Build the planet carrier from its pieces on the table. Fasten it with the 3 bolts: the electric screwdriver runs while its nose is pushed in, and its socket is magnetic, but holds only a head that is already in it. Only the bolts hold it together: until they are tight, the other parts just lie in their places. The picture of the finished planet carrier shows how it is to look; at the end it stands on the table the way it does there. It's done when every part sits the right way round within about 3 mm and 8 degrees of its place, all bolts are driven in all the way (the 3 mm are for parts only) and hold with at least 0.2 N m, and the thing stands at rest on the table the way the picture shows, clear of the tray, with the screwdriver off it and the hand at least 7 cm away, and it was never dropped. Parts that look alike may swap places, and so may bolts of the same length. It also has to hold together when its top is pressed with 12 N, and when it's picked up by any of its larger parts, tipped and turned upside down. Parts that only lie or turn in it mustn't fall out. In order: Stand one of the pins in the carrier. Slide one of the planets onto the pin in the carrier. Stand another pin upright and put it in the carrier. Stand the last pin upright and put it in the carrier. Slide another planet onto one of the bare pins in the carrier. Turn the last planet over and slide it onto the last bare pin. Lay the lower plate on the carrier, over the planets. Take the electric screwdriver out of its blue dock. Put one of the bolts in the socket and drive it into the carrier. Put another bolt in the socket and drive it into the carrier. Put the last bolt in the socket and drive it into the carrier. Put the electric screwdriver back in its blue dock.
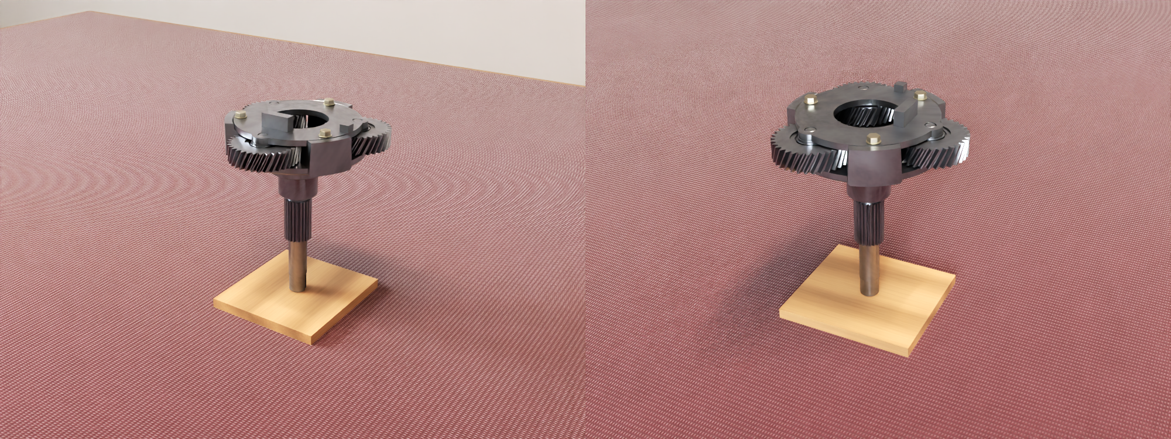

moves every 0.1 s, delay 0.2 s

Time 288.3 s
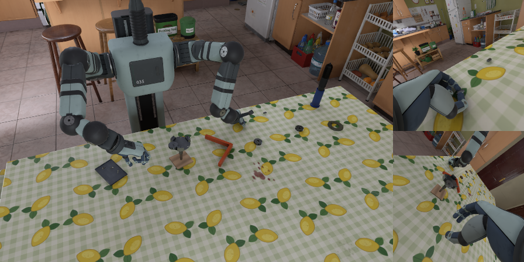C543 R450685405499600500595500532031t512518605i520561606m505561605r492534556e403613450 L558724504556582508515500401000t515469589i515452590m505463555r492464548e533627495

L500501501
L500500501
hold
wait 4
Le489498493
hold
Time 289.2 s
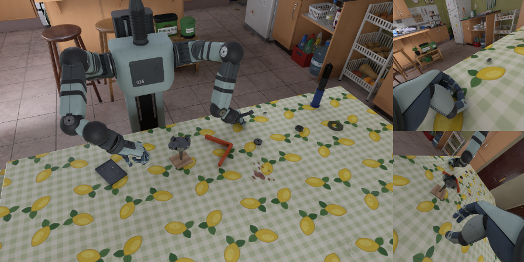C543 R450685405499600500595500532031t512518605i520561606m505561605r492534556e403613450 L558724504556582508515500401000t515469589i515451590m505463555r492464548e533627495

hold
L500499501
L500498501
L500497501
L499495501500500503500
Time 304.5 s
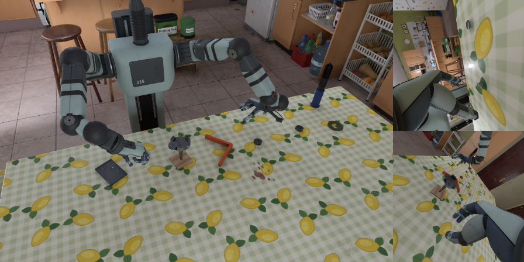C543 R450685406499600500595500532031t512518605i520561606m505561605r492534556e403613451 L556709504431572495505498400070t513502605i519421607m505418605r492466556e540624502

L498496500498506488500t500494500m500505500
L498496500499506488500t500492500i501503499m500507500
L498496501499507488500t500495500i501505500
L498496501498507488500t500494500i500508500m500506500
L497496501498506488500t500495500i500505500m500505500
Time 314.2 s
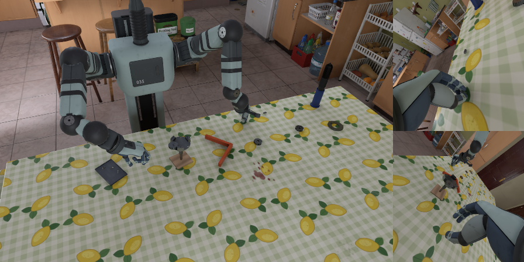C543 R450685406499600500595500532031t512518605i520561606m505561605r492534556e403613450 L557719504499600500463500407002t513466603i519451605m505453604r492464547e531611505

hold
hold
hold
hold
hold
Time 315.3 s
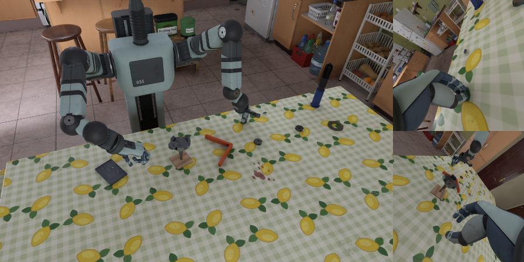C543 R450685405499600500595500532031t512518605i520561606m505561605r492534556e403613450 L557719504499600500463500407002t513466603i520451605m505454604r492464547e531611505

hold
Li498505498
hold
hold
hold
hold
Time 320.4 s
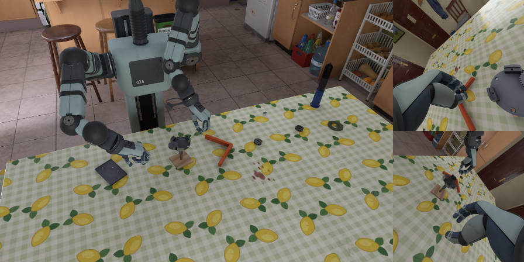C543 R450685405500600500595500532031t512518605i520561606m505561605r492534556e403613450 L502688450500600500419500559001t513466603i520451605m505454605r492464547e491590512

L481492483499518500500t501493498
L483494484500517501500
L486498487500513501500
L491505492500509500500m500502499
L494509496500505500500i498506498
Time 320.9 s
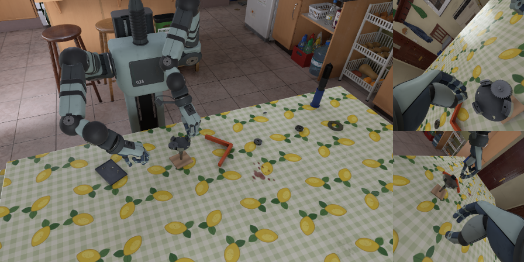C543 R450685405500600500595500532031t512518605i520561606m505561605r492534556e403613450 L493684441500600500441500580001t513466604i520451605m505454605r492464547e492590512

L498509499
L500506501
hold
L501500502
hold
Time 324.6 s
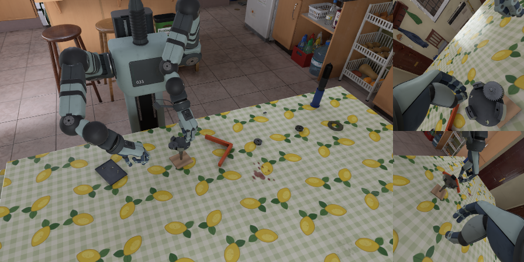C543 R450685405500600500595500532031t512518605i520561606m505561605r492534556e403613450 L492688440500600500444500583001t513466604i520451606m505454604r492464547e491591509

L500501501t502493498
L501504501
L502508501
L502511501
L502512501
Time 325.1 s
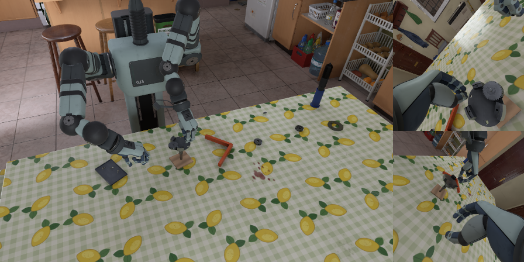C543 R450685405500600500595500532031t512518605i520561606m505561605r492534556e403613450 L492689439500600500444500583001t513466604i520451606m505454604r492464547e491592508

L501510502
L500508502
L500504501
L501502501m500501500
Lt501493497
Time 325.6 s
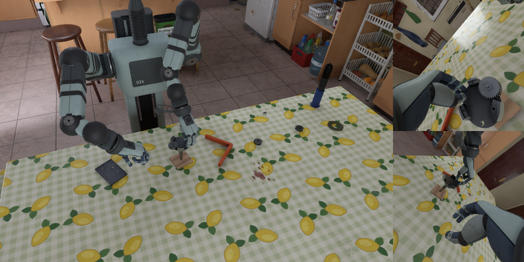C543 R450685405500600500595500532031t512518605i520561606m505561605r492534556e403613450 L492695440500600500444500583001t514466604i520451606m505454604r492464547e491594505

hold
hold
L500500502
hold
L500501501
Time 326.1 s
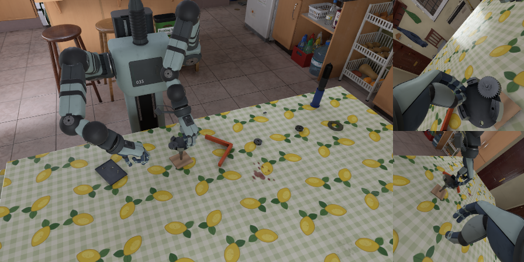C543 R450685405500600500595500532031t512518605i520561606m505561605r492534556e403613450 L492695440500600500444500583000t513466604i520451606m505454604r492464547e491594505

hold
L500500500
L500500500500501500500
L501501500
hold
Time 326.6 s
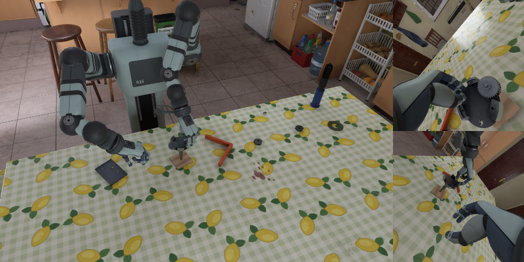C543 R450685406500600500595500532031t512518605i520561606m505561605r492534556e403613450 L492695439500600500444500583000t513466603i520451606m505454604r492464547e491594505

L501500501
L502500502
hold
L501500502
L500501503
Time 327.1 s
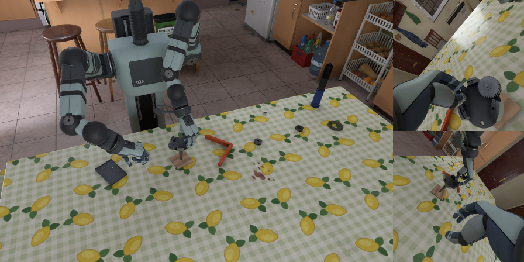C543 R450685405500600500595500532031t512518605i520561606m505561605r492534556e403613450 L493695440500600500445500583000t513466603i520451605m505454604r492464547e492594505

L499500502
L499500501
hold
L500500500
L500501499
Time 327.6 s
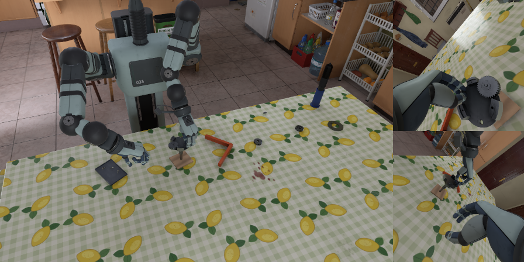C543 R450685405500600500595500532031t512518605i520561606m505561605r492534556e403613450 L492695440500600500445500583000t513466603i520451605m505454605r492464547e491594505

L501501499
L502500500
L502500501
L502501502
L502500503
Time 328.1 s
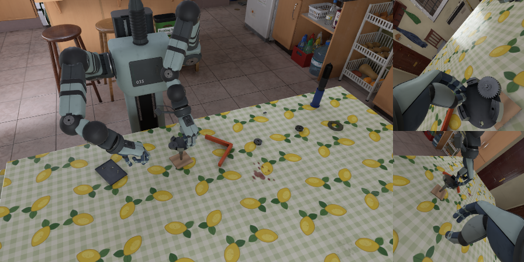C543 R450685406500600500595500532031t512518605i520561606m505561605r492534556e403613450 L493695439500600500445500583000t513466603i520451605m505454604r492464547e492594505

L501500504
L500501503
L500500501
L500500500
hold
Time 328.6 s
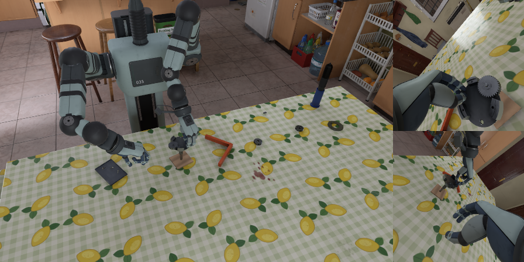C543 R450685405500600501595500532031t512518605i520561606m505561605r492534556e402613450 L492695440500600500445500583000t513466603i520451605m505454605r492464547e492594505

hold
hold
hold
Le492500500
hold
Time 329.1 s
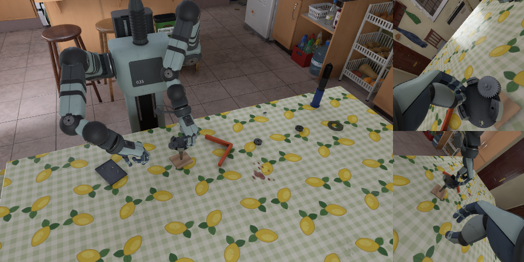C543 R450685405500600500595500532031t512518605i520561606m505561605r492534556e403613450 L492695440500600500445500583000t513466603i520451605m505454605r492464547e491594505

hold
hold
hold
hold
hold
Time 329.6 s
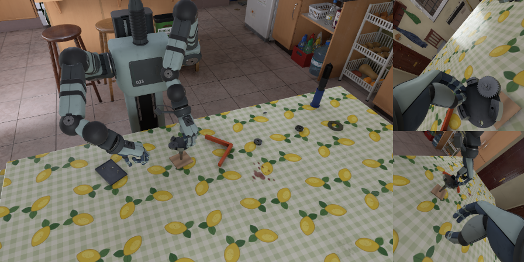C543 R450685405500600500595500532031t512518605i520561606m505561605r492534556e403613450 L492695440500600500445500583000t513466603i520451605m505454605r492464547e489594505

hold
hold
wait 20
Lt501497499i499503499
Lt500501500i500501500
Li500499500m500499500
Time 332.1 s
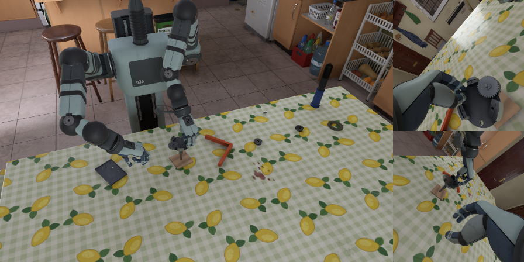C543 R450685405500600500595500532031t512518605i520561606m505561605r492534556e403613450 L492695440500600500445500583001t513466603i520451605m505454605r492464547e489594505

hold
Lt500501500i500499500m500498500
Li500498500m500497500
Lt500505500i500494500m500493500
Lt500506501i500494500m500492501r500501504
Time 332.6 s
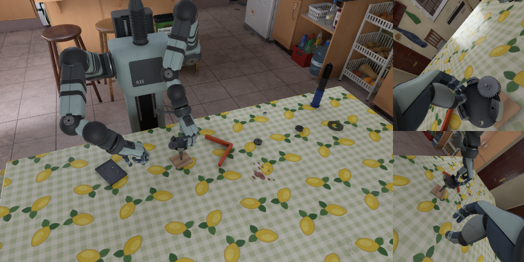C543 R450685405500600500595500532031t512518605i520561606m505561605r492534556e403613450 L492695440500600500445500583005t513468604i520450606m505453604r492464547e489594505

Li500494500m500495501
Lt500504501i500499500r500501504
Lt500504500i500502500r500501505
hold
Lt500503500r500501503
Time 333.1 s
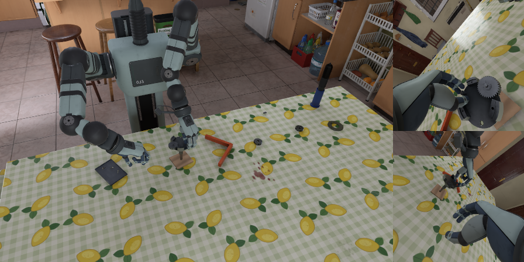C543 R450685405500600500595500532031t512518605i520561606m505561605r492534556e403613450 L492695440500600500445500583017t513474604i520444605m505446605r492466552e489594505

Lr500500502
Lt500501500
hold
hold
hold
Lt500500501
hold
hold
Lt499500500
hold
hold
hold
hold
Lt500499500
hold
hold
hold
Lt500500499
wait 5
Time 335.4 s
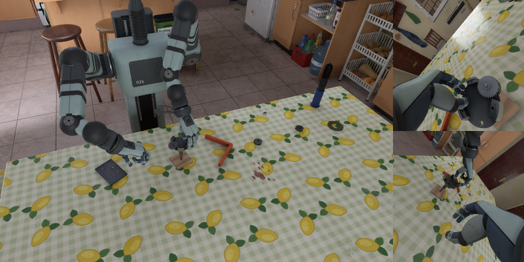C543 R450685405500600500595500532031t512518605i520561606m505561605r492534556e403613450 L492695440500600500445500583017t513475605i520446605m505446605r492466556e489594505

Lt500500501
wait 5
Lt500501500
hold
L500498501
L500494502
L500489501
L500486501
L500482501
L500483501
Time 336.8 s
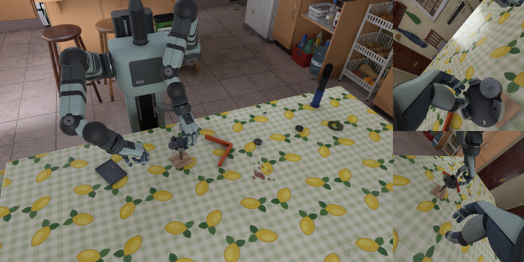C543 R450685405500600500595500532031t512518605i520561606m505561605r492534556e403613450 L492691439500600500445500583018t513476605i520446605m505446605r492466556e490592508

L500486501
L501491501
hold
hold
hold
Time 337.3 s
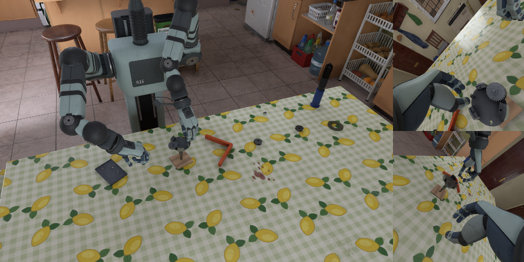C543 R450685405500600500595500532031t512518605i520561606m505561605r492534556e403613450 L492685439500600500445500583018t513476605i520446605m505446605r492466556e490590512

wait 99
Lt500503501i500495501m500502499
Lt500513502i499485502m499512489
Lt500525501i497474501m499516475
Lt500529498i494472498m500514465
Lt500523496i494480496m501506472
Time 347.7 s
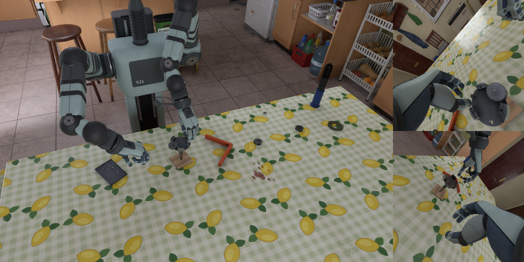C543 R450685405500600500595500532031t512518605i520561606m505561605r492534556e403613450 L492685439500600500445500583031t512488607i519431608m504457593r492466556e490590512

Lt500513497m501500484
Lm501500493
Lm500500496
hold
hold
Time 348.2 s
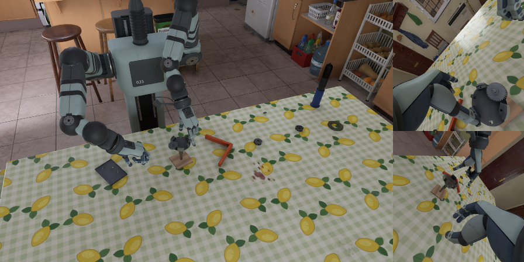C543 R450685405500600500595500532031t512518605i520561606m505561605r492534556e403613450 L492685439500600500445500583060t512511603i513413605m505463563r492466556e490590512

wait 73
B500507500
B500521500
B501537499
B501546500
B501548500
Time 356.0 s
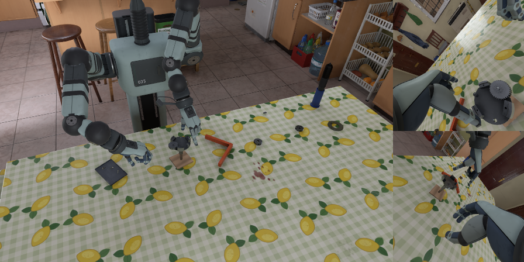C543 R456685408500600501595500532031t512518605i520561606m505561605r492534556e410613453 L499685442500600500445500583060t512511603i513413605m505463562r492466556e498590514

B501541500
B501527499
hold
hold
hold
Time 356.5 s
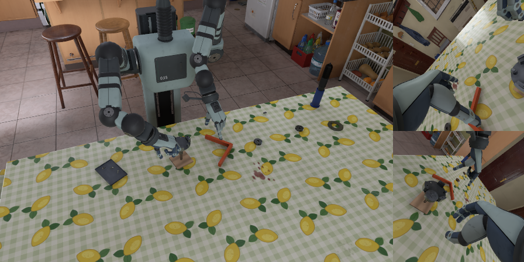C543 R475684414499600500595501532031t512518605i520561606m505561605r492534556e427613459 L518685448499600500445500584060t512511603i513413605m505463562r492466556e514590520

hold
hold
hold
hold
hold
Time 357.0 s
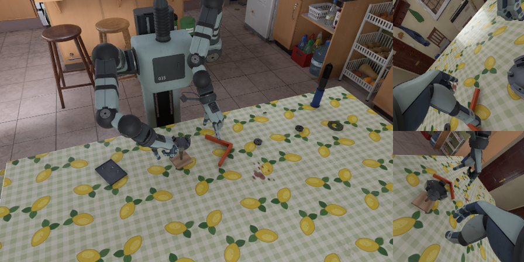C543 R474685414499600500595500532031t512518605i520561606m505561605r492534556e426613459 L516685448500600500445500583060t512511603i513413605m505463562r492466556e514590520

hold
hold
hold
hold
hold
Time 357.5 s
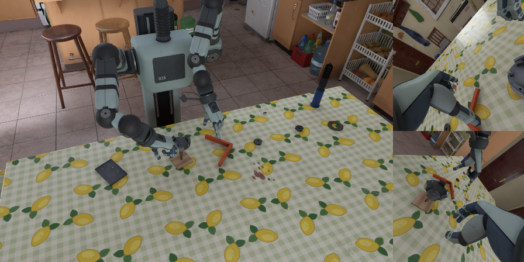C543 R474685414500600500595500532031t512518605i520561606m505561605r492534556e426613459 L516685448500600500445500584060t512511603i513413605m505463562r492466556e514590520

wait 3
L501500502500499500500t500498501i499502501
L503500504500496500500t500495501i499506500
L507502508500492500500t500492501i500509496
L513504514501486501500t500490497i500510492
L518505520501481501500t500490494i500509488e506502496
L521506523501477501500i500509490e510503494
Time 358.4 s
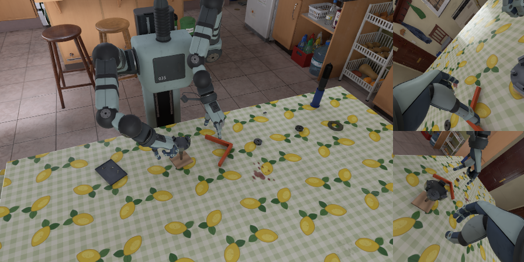C543 R474685414500600500595500532031t512518605i520561606m505561605r492534556e426613459 L518686450500600500438499578051t512506604i513422603m505463562r492466556e513590520

L522507524502474500500t501498495i501509494
L522507524502473500500t501502492i501510498
L521507525502473500500t499500488i501510499
L521507526502473501500t500495491i501505500
L522507526502474501500t501491494i501504500
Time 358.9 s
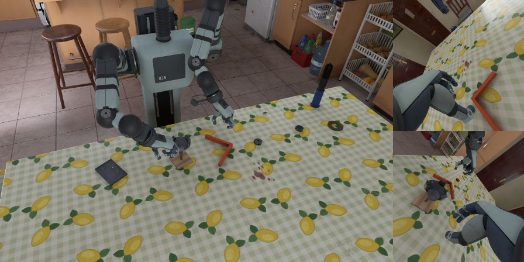C543 R474685414500600500595500532031t512518605i520561606m505561605r492534556e426613459 L529690462497600503410497543033t513495598i513437592m505463562r492466556e516591518

L523507525502474501500t501490497i500502500
L523507524502474500500t501489499
L523507524502473500500t501493500
L522507525502473501500t500497499i501506498m500500499r500500499
L522507526501474501500t500491496i502513494m500500497r500500497
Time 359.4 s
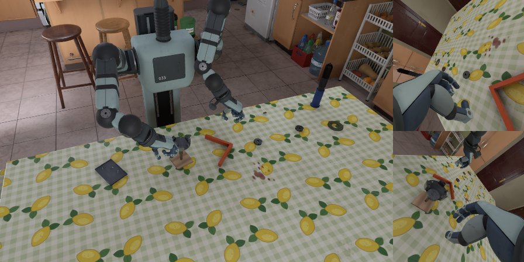C543 R474685414500600500595500532031t512518605i520561606m505561605r492534556e426613459 L541694475494600504400494495017t514482591i514443592m505463562r492466556e522593515

L522507526502474501500t501484493i503518490
L522507525502474501500t502484494i503512494m500500497
L523506525502473500500t500505502i497489505m500500503r500500502
L523507525502473500500i497486507m500500503
L523507525502474501500t499510504i496487505
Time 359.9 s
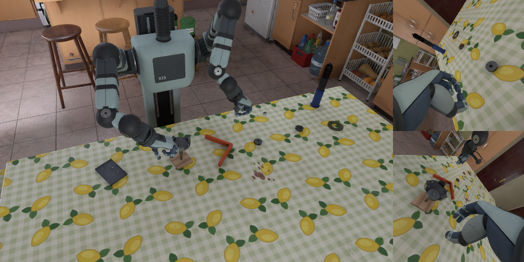C543 R474685414500600500595500532031t512518605i520561606m505561605r492534556e426613459 L552698488490599504415493448000t515468586i519458585m505463559r492466553e533596515

L522508526502474501500t500504502i498495502r500500501
L522508525501474500500i499498501
L522508525502474500500
L522507525502473501500i499500500
L522507525502473501500
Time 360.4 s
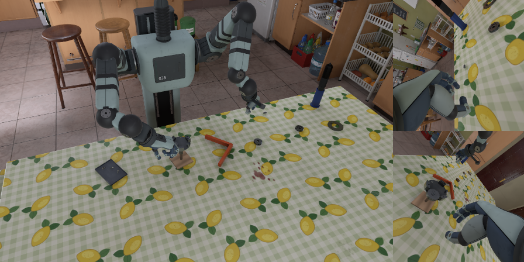C543 R474685414499600500595500532031t512518605i520561606m505561605r492534556e426613459 L565702501488599501450495413012t514478591i515443592m505463562r492466555e548600518

L522507525502474500500
L522507525502474500500
L521508524501474500500
L519509522501477500500
L516511519501481501500
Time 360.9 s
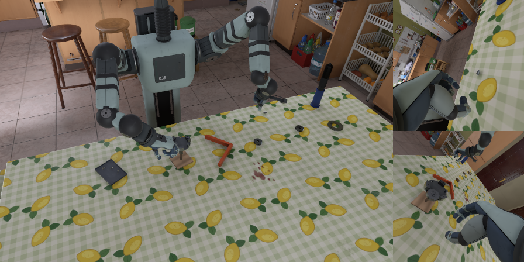C543 R474685414499600500595500532031t512518605i520561606m505561605r492534556e426613459 L577707515486599499498498400012t514478591i514443592m505463562r492466555e562607526

L511515513501487500500
L505517508501492500500
L501514504
L499509501500499500500
hold
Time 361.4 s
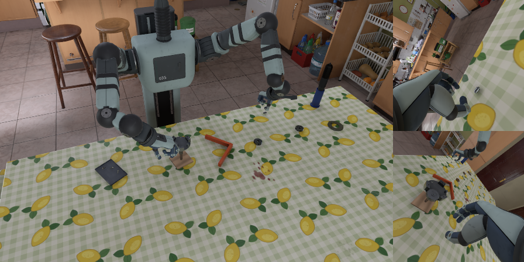C543 R474685414499600500595500532031t512518605i520561606m505561605r492534556e426613459 L583714522486599497525500403012t514478591i514443592m505463562r492466555e570614529

hold
L499499501
hold
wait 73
L499500501500500498500
L499501501501500495500
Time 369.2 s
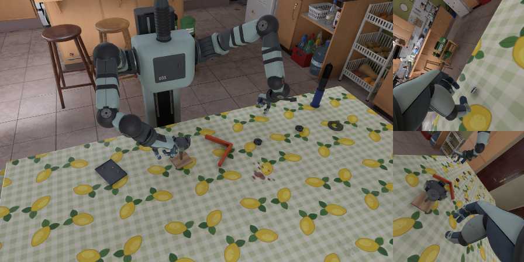C543 R474685414499600500595500532031t512518605i520561606m505561605r492534556e426613459 L583716522486599497525500403012t514478591i514443592m505463562r492466555e570615529

L499502501502500491500
L500503501503500485500
L500504501504500481500
L501505501505500479500
L501505501506500479500
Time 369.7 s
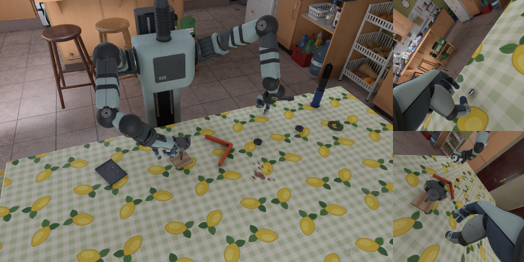C543 R474685414499600500595500532031t512518605i520561606m505561605r492534556e426613459 L584718522507600501525499403012t514478591i514443592m505463562r492466555e569614526

L501506500506500479500
L501506501505500479500
L501506501505500479500
L501505501504500482500
L501503501503500487500
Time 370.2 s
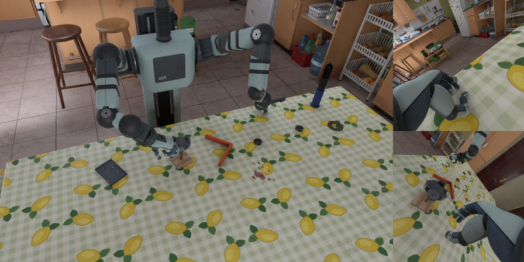C543 R474685414499600500595500532031t512518605i520561606m505561605r492534556e426613459 L586721523544589512525500403012t514478591i514443592m505463562r492466555e563620513

L500502501501500493500
L499501501501500497500
hold
L500499501
hold
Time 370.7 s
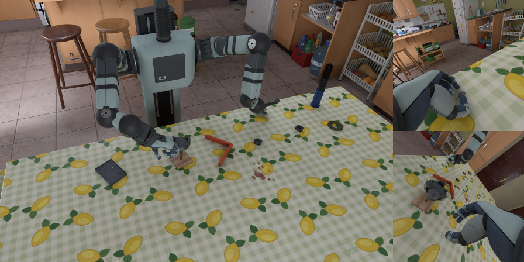C543 R474685414499600500595500532031t512518605i520561606m505561605r492534556e426613459 L587722523555582515525500403012t514478591i514443592m505463562r492466555e560624507

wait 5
L499500501
L499501501
L500502502
L500503502
hold
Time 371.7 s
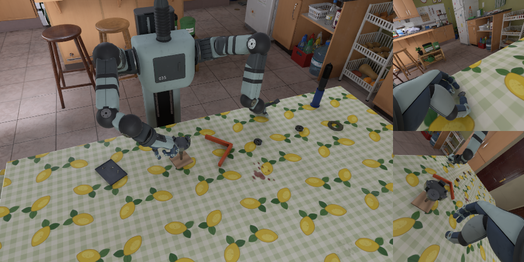C543 R474685414499600500595500532031t512518605i520561606m505561605r492534556e426613459 L587722523555582515525500403012t514478591i514443592m505463562r492466555e560624507

L500501501
L499501500
hold
hold
L500500501
